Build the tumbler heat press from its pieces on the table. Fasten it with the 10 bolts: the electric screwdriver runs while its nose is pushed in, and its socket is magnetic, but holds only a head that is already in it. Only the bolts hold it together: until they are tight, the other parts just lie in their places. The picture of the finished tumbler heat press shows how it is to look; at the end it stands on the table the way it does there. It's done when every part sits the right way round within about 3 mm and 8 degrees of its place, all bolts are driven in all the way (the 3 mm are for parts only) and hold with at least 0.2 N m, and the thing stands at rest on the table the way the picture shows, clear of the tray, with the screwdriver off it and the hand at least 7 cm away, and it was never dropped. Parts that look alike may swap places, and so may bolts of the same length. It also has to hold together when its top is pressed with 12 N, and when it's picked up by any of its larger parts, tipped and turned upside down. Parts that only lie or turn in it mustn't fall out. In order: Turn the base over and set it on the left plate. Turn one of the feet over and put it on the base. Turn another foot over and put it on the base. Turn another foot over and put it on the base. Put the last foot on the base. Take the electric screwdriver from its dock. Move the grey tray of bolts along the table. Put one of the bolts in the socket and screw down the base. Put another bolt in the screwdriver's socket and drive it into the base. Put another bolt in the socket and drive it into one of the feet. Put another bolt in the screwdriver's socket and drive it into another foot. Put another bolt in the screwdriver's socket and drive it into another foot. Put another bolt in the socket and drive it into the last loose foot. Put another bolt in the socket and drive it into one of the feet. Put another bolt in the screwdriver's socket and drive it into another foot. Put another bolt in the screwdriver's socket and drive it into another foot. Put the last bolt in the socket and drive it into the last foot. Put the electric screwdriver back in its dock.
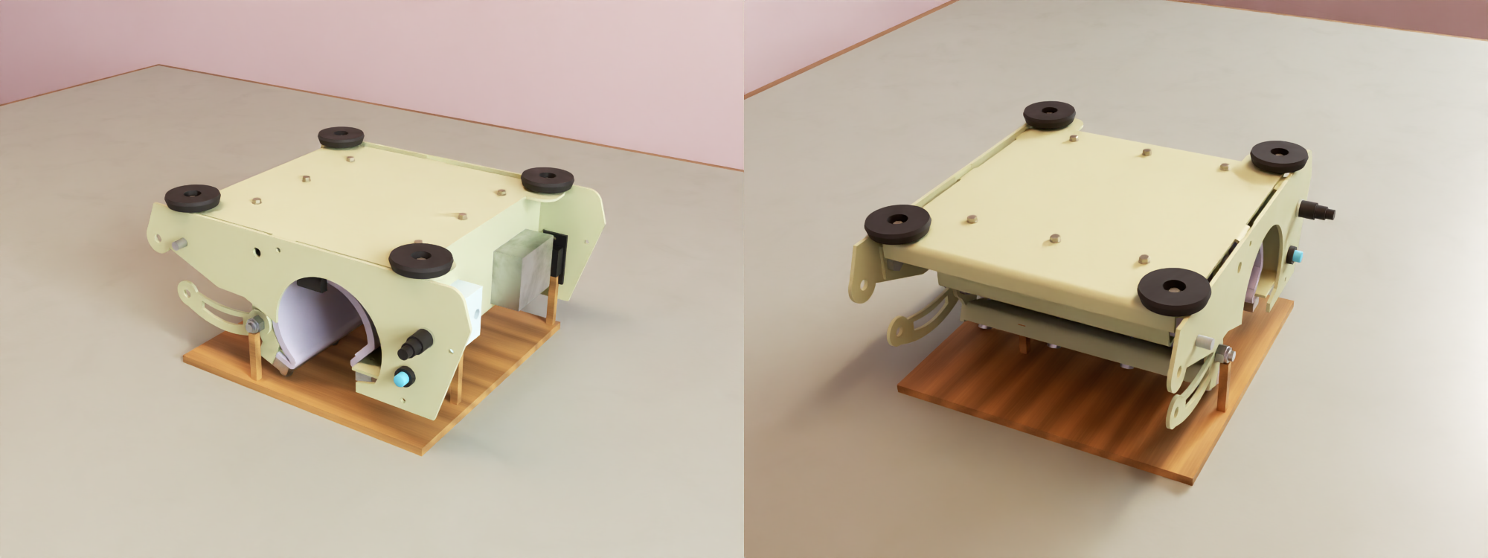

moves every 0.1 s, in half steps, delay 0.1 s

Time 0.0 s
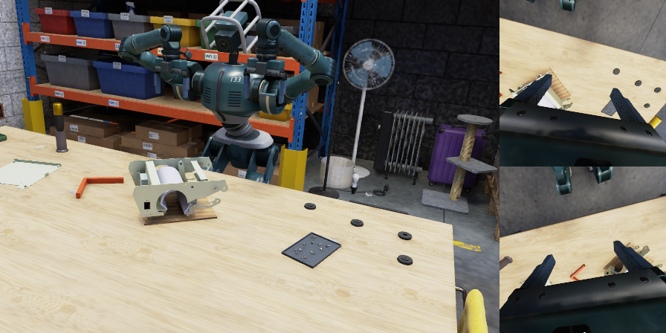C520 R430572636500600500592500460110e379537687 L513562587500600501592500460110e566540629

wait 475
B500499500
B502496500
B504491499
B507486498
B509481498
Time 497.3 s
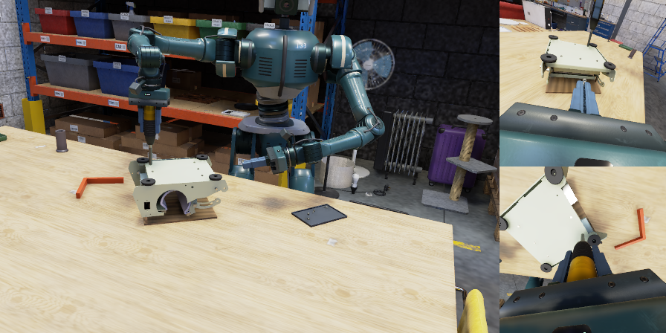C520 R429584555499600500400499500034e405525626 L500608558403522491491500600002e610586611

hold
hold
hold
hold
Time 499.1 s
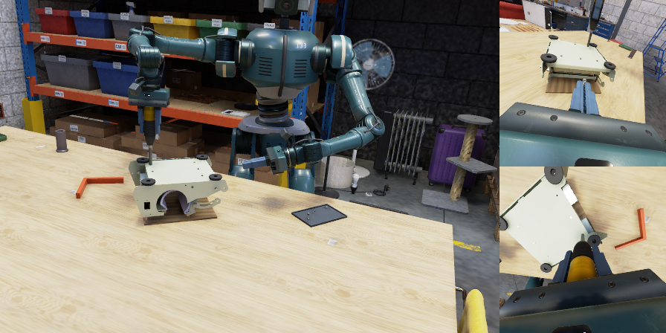C520 R429585555499600500400499500034e405525626 L500608558403522491491500600002e610586611

R505482498
R511468501
R530458503
R551462507
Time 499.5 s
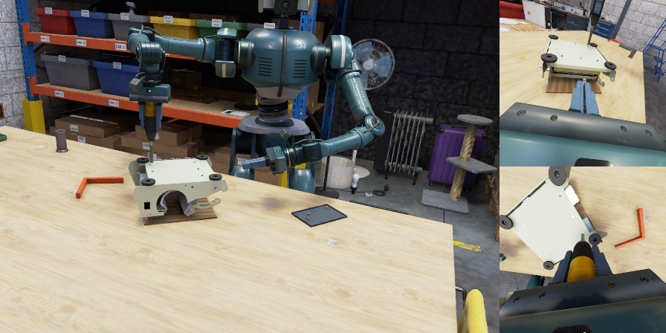C520 R431579555500600500400500500034e405523626 L500608558403522491491499600002e610586611

R577474505
R597484505
R609490509e528480461
R612492511
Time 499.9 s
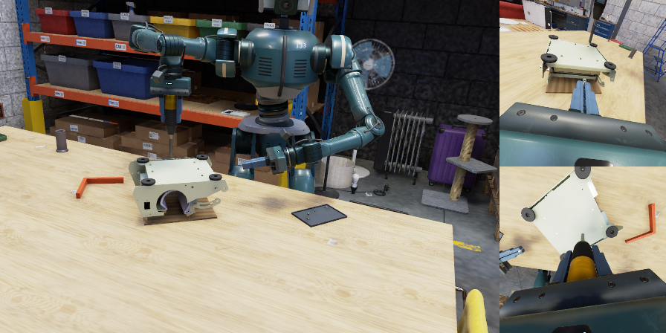C520 R450575556500600500400500499034e410520620 L500608558403523491491499600002e610587611

R611492513
R609494514
R605494512e546482452
R605496512
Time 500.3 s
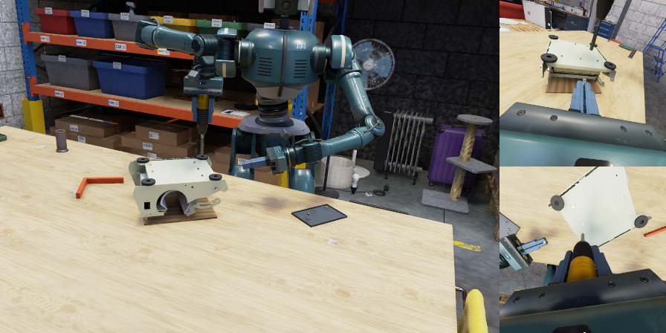C520 R470574559500600500400500499034e416518612 L500608558403523491491499600002e610587611

R606496510
R604496509
R585498507
R564502508e545490472
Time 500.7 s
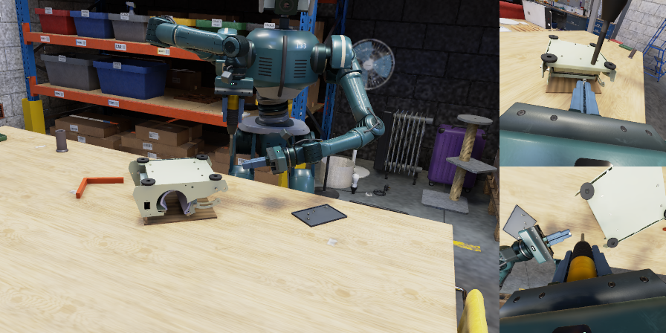C520 R494574561499600500400499499034e430514600 L500608558403522491491499600002e610587611

R538504505
R520504502
hold
hold
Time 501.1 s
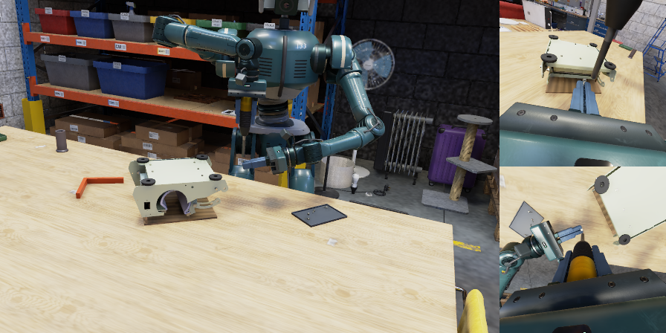C520 R500575562500600500400500500034e434514598 L500608558403522491491499600002e610587611

R500498500
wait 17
R500500496
R500502491
R500504487
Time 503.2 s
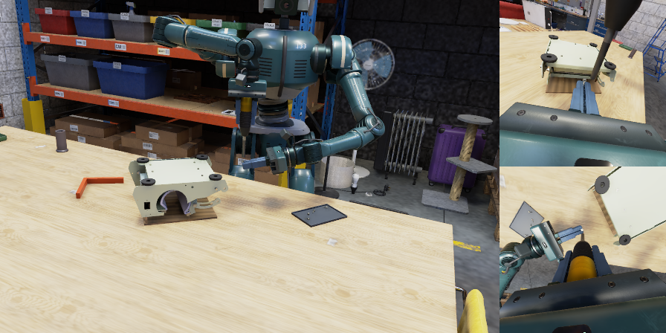C520 R500575561500600500400500499034e434514598 L500608558403522491491499600002e610587611

R499506486
R497510489
R498512495
R500512500 L500498500500500504500
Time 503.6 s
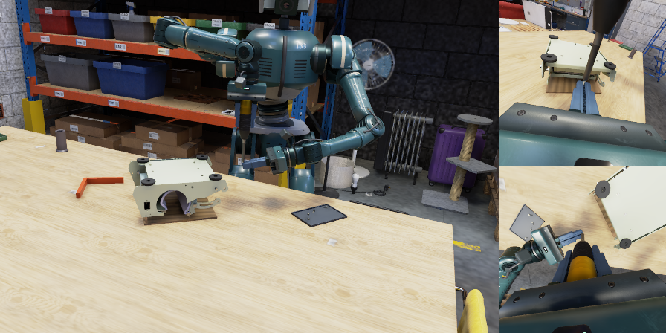C520 R500577559500600500400500499034e435515597 L500608558403523491491499600002e610587611

R500512500 L499496502499500511500
R500514500 L497494501498500520500
R500514500 L496492503497500526500
L496494503497500526500
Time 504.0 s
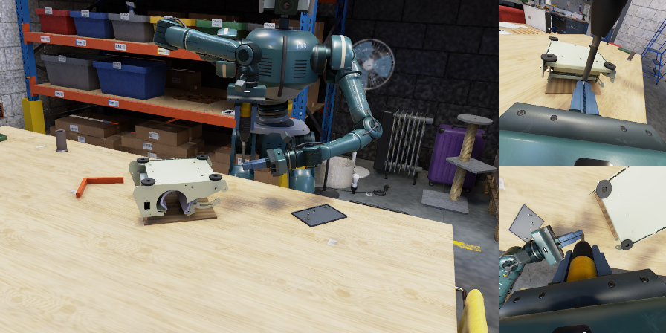C520 R500579558500600500400500499034e435516596 L500609558402517491491499600001e608590614

L497492501497500521500
L497492501499500515500
R498502499
R498498499
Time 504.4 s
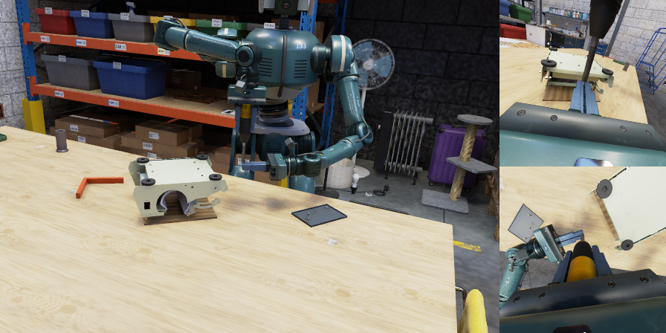C520 R500579559500600500400500499034e436516596 L499609558400503491490499600002e603596620

R498492499
R498492499
hold
hold
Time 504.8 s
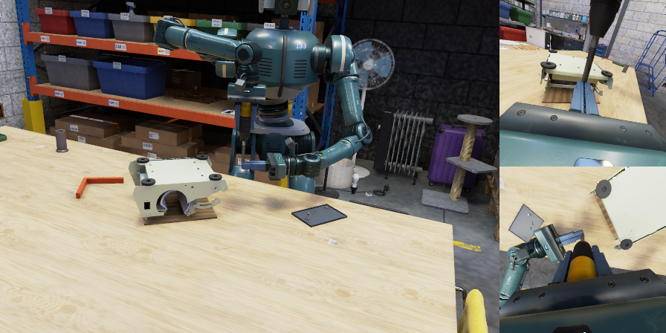C520 R500578559500600500400500499034e435516596 L499608558400502491491499600001e602596620

hold
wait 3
R501498498
hold
hold
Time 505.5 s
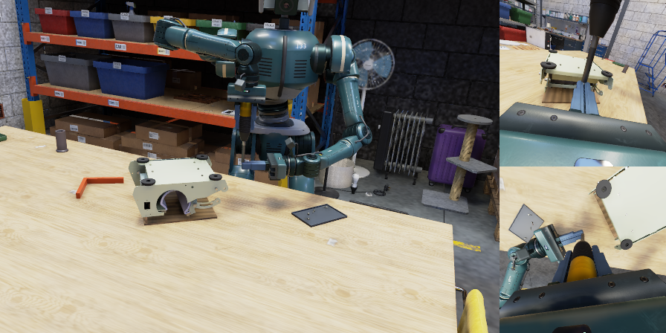C520 R500578558500600500400500499034e435516596 L499608558400501490490499600001e602596620

hold
hold
hold
hold
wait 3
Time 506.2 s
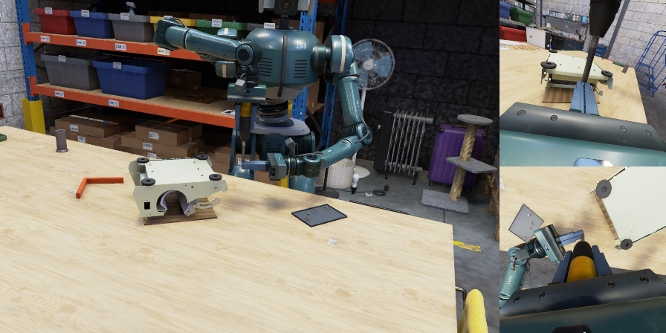C520 R500578558500600501400500499034e436516596 L499608558400501490490499600001e602596620

hold
hold
L500500500
hold
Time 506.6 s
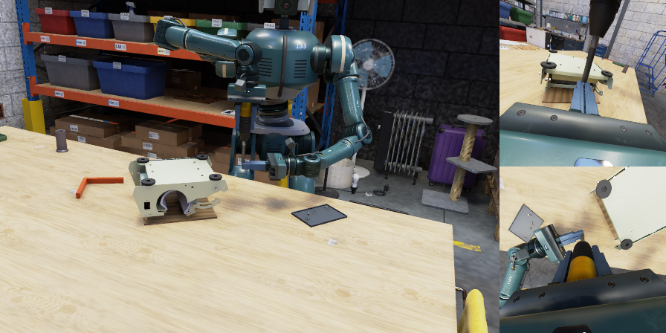C520 R500578558500600501400500499034e436516596 L499608558400501490490499600001e602596620

hold
L499500502500500500514
L499500502500500500507
hold
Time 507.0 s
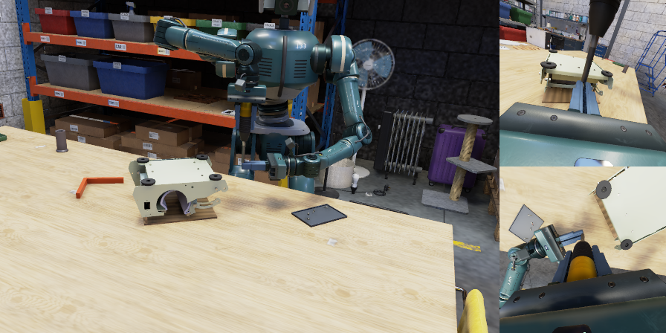C520 R500578558500600500400500500034e436516596 L499608558400501490490499600007e602596620

hold
L500500500500502500504
hold
hold
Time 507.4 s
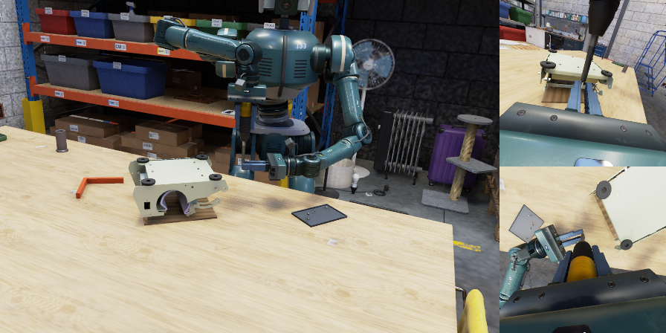C520 R500578558500600500400500499034e436516596 L499608558400501491491499600009e602596620

hold
R501494503
R500486500
R498478499 L502500501
R496470498 L502500501498500499500
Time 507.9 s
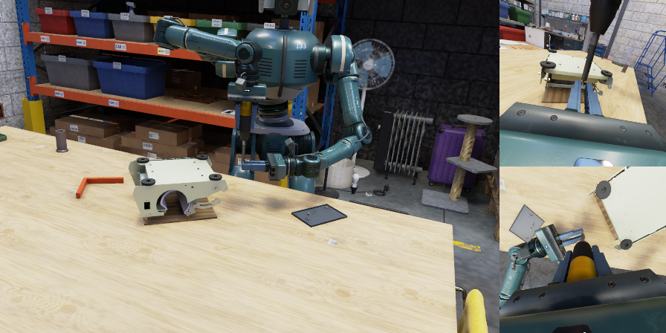C520 R500576558500600500400500499034e435515597 L499608558400501491491499600009e602596620

R488470493 L511500501499498493504
R473472487 L524500502502498483500
R454484480 L540504501508500473500
R434494471 L551512498517498464500
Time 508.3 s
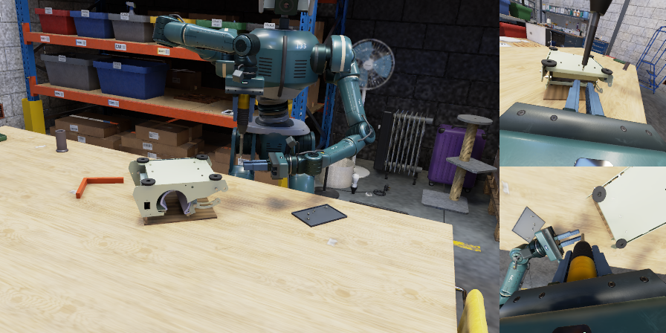C520 R497572557500600500400500499034e434513598 L501608559401507490490499600013e606594619

R417502464 L558522493528494456500
R408504459e467508523 L559532489536490454500
R406504456 L558536486541484454500
R407502454 L556538485543478455500
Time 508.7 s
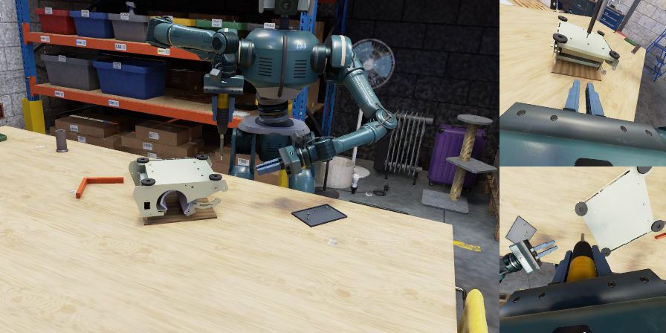C520 R478572548500600500400500499034e426516603 L514614557410542491482482597013e622574607

R408504455 L558536481543474455500
R406506456 L560538482542470452500
R406506456 L560536482539466453500
R408506455 L558536481536464454500
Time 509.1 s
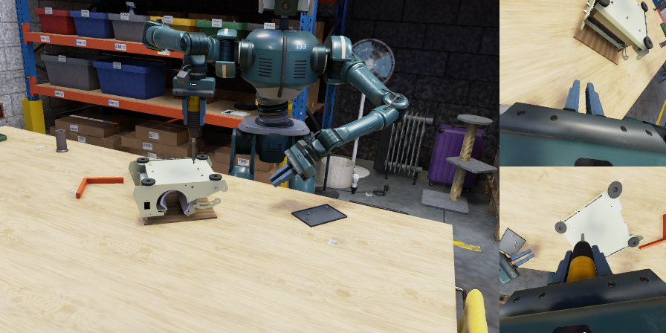C520 R458573539500600500400500499034e423519605 L527622554431572493455465582013e623559599

R418508458 L560536482532462454500
R431514464 L560536482529460452500
R448518474 L560532482524458452500
R467518482 L560530482520456451500
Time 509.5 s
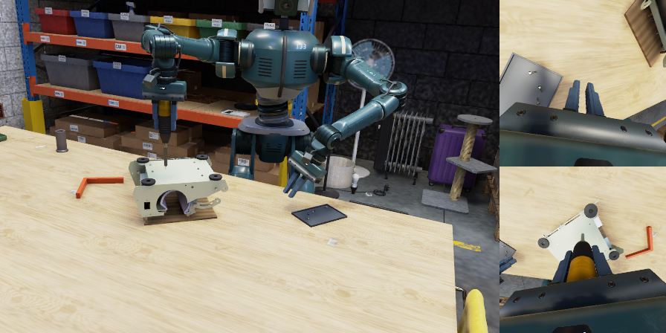C520 R443575531500600500400500499034e424521604 L538628550457590496427468560013e618553594

R484516491 L556528485515458456500
R495512497 L552526487511460458500
R498506499 L541518492508470468500
L527512496505480478500
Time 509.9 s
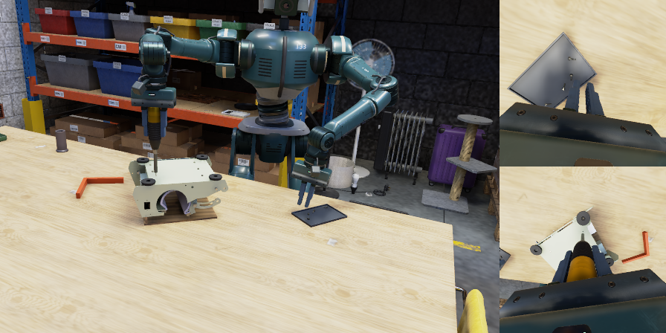C520 R438580529500600500400500499034e424523603 L551635547492600499404493528013e608549590

L515506497502488488500
L505502498
hold
hold
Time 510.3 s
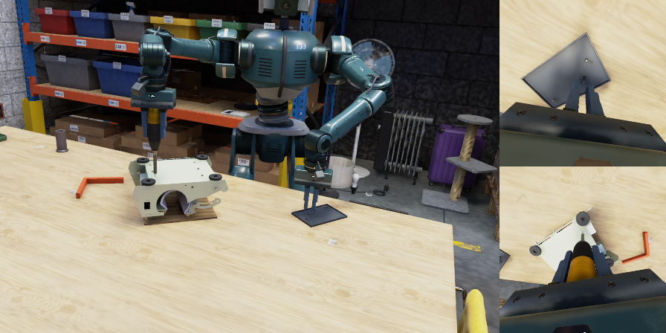C520 R438580529500600500400500499034e424523603 L554636546500600501402500521013e606548589

hold
hold
hold
hold
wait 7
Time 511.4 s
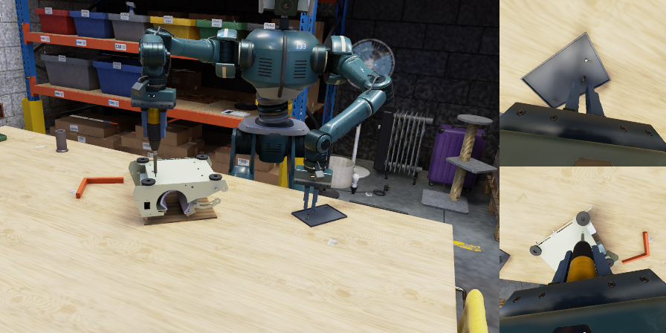C520 R438580529500600500400500499034e424523603 L554636546500600501402500521013e606549589

hold
hold
hold
hold
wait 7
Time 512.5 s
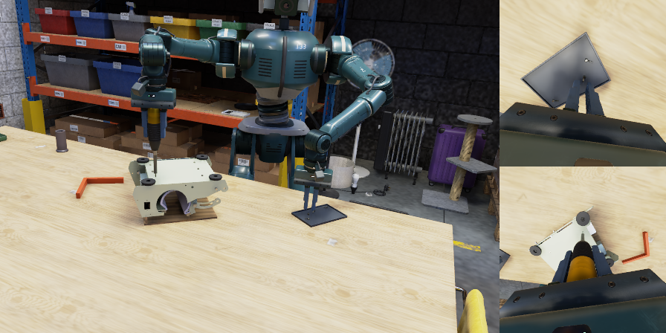C520 R438580529500600500400500499034e424523603 L554636546500600501402500521013e606549589

hold
hold
hold
hold
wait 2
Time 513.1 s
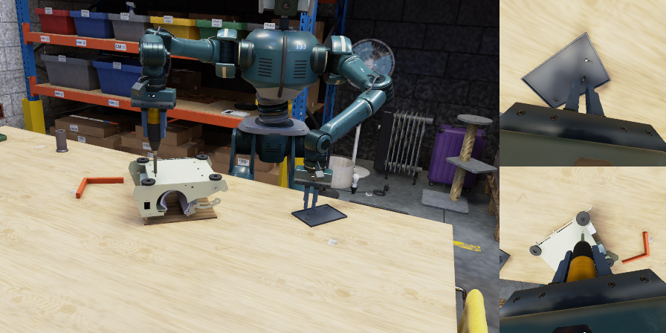C520 R438580529500600500400500499034e424523603 L554636546500600501402500521013e606549589

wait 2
R501500498 L499502497
R500502496 L499508493500498500500
R500506496 L499512490500496500500
R500506496 L500516488500494500500
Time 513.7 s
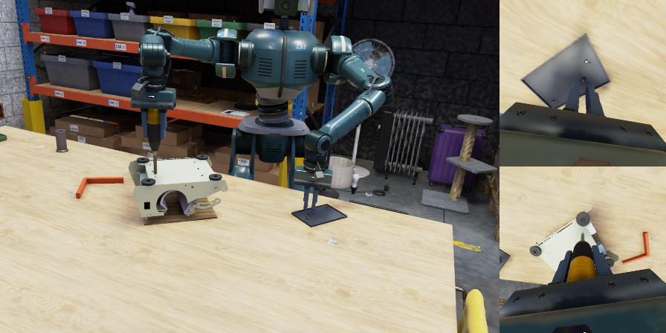C520 R438580528500600500400500499034e425524602 L554637546500600501402500521013e605549589

R499504497 L499514490
R499504497 L498512495
L498510499
R501506498
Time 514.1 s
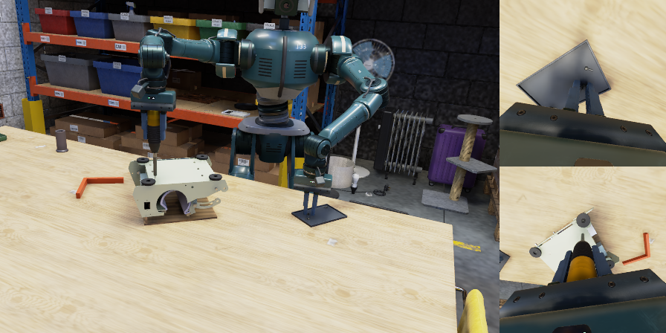C520 R438581527500600500400500500034e426524601 L553640544500600501402500518013e602552589

hold
hold
L500502500500500500488
hold
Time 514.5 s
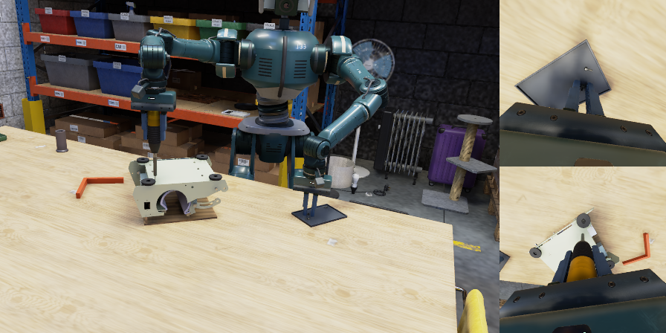C520 R438581527500600500400500500034e426524601 L553640544500600500402500518012e602552589

R501504498
hold
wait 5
L499500497
L498498495
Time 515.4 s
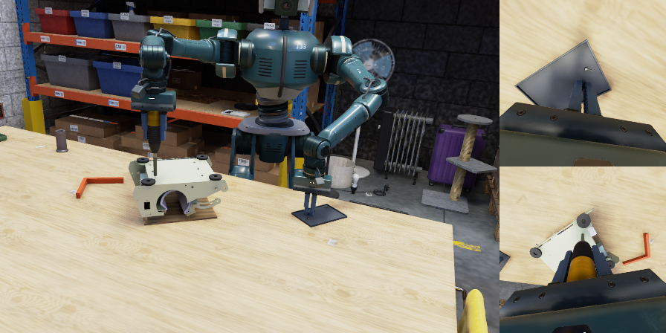C520 R438581527500600500400500500034e426524601 L553640544500600500402500518006e602552589

L499498490
L500498488
L499502490
L498504492500500500514
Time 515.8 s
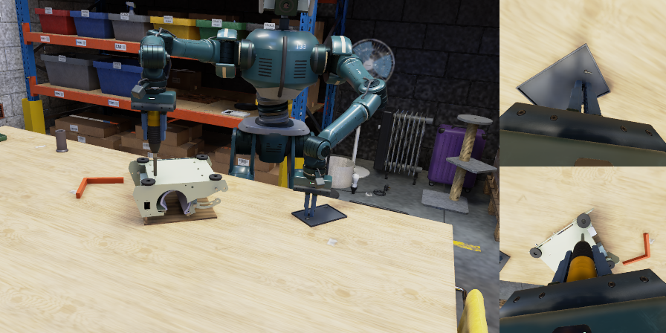C520 R438581527500600500400500500034e426524601 L553640542500600501402500518006e601552589

L499502497500500500503
L501502498500500500504
L503502499
hold
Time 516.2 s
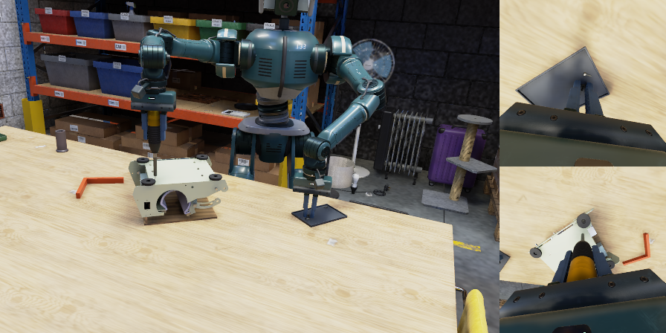C520 R439581527500600500400500500034e426524601 L553640541500600501402500518011e600552589

hold
hold
L500500500
L500496500
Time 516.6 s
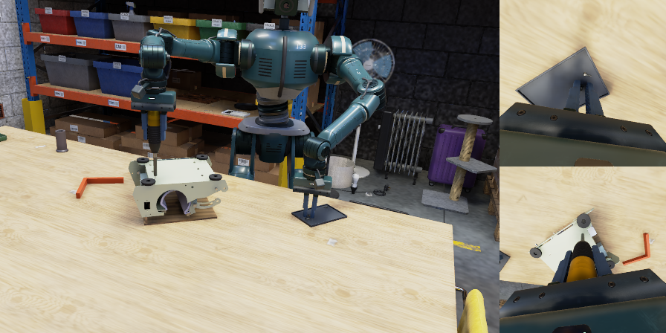C520 R438581527500600500400500500034e426524601 L553640541500600501402500518012e600552589

L500486504500500500503
L500480509
L502482513500500500497
L501490514
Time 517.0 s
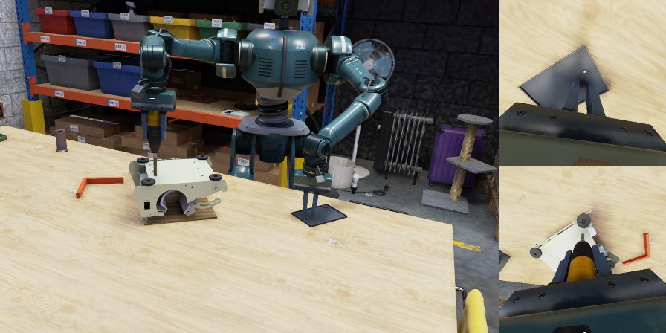C520 R438581527500600500400500500034e426524601 L553637543500600500402500518014e603550589

hold
L499498502
L500500500
L500500500
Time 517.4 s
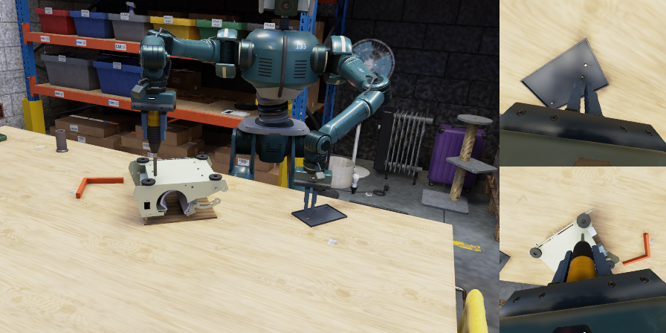C520 R438581527500600500400500500034e426524601 L553636544500600500402500518009e604549589

hold
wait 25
L500506500500494500500
L500512500500484500500
R497504501 L500516500500482500500
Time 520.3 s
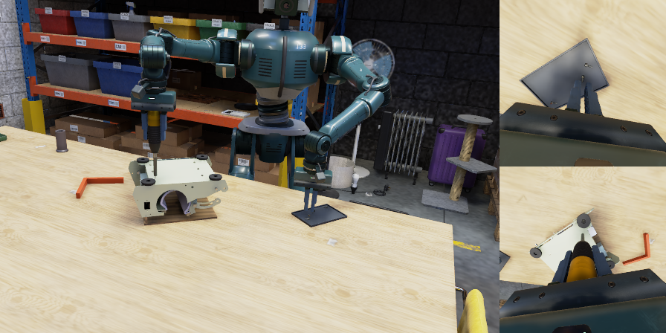C520 R439581527500600500400500500034e426524601 L553637544500600501401500513009e604550589

L501516498500488500500
R496504503 L500514500500494500500
L500510500
L500506500
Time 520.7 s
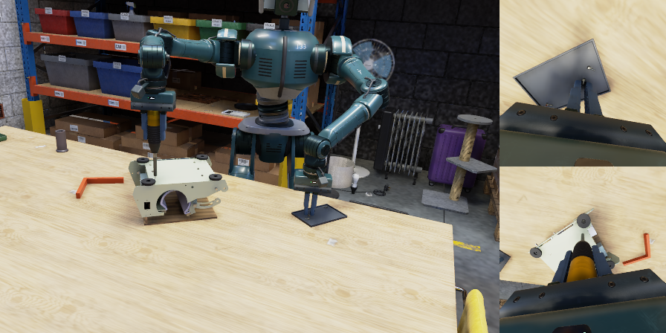C520 R438581527500600499400500499034e426524601 L553640544500600501400500507009e603551589

R499506502502500501500
L500502500500500500503
R496506503 L500502500500500500503
R496504503 L502502501500500500503
L503502499500500500489
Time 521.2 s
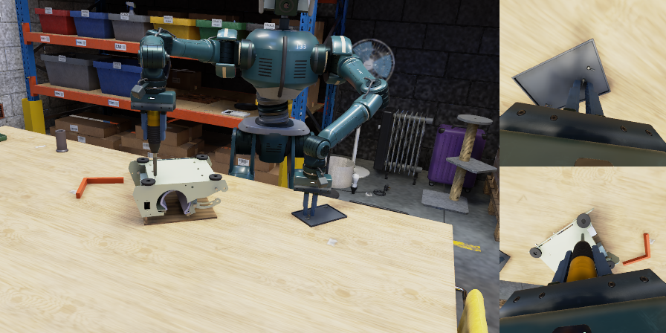C520 R438581527500600500400500499034e425524602 L553640544500600500400500507012e603552589

hold
L500502500
hold
hold
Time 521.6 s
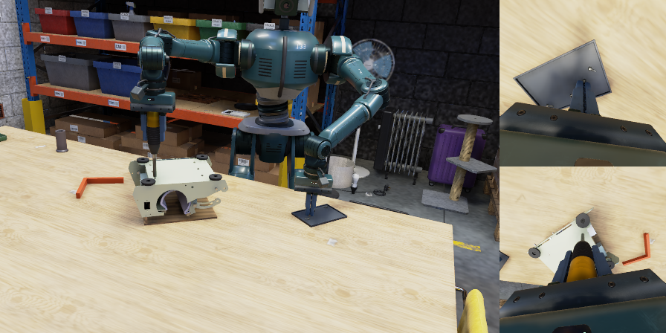C520 R438582528500600500400500499034e425525602 L554640544500600500400500507002e603552589

hold
hold
hold
L499498502
L499486502e499486497
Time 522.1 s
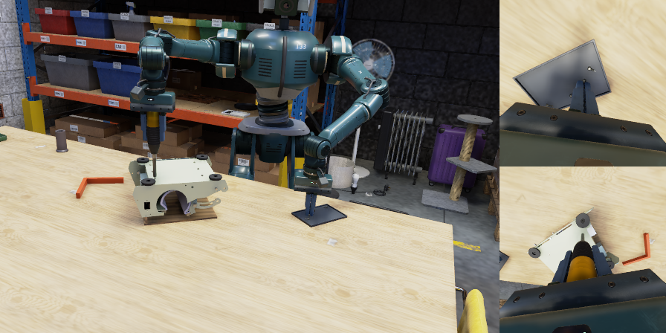C520 R438582528500600500400500499034e425525602 L554640544500600500400500507002e603552589

L501476498
L501474498
L500482500
hold
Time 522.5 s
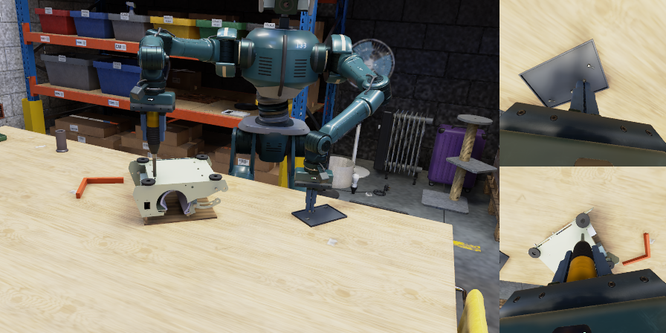C520 R438582528500600500400500499034e425524602 L554636544500600500400500507002e604549589

hold
L500500500
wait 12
L496496503498504504500
R502502501 L488494505498510508500
